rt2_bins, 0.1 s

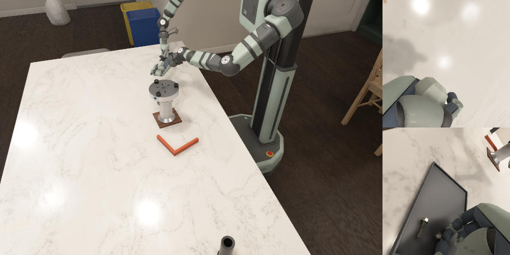R 468 -370 761, 3 -8 -100, 17 98 -7, 0, tips 15 33 90, 16 46 90, 6 36 57, -8 34 51. L 618 -77 871, 96 -28 7, -4 11 99, 0, tips 31 -51 88, 17 -31 66, 5 -27 63, -7 -23 59. Base. Camera 745 1123 1613, -20 -68 -70, -96 29 -1

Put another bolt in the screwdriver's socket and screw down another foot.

0 128 128 128 128 128 128 255 128 126 128 127 130 128 128 128 128 128 128 128 128 128 128 128 128 128 255 128 128 128 128 128 128 128 128 128 128 128 128 128 128 128
